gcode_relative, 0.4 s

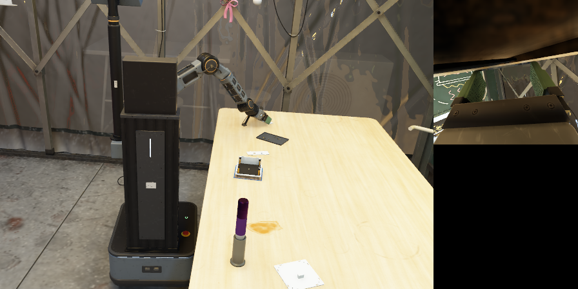R 332 -597 783, 49 -66 -57, 80 60 0, 84. Base. Camera -1890 -189 1613, 91 -6 -41, -4 -100 5

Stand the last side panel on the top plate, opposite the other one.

G91 G1 X0.3 Y-0.4 Z0.0 A0.0 B0.0 C0.0 S76.8
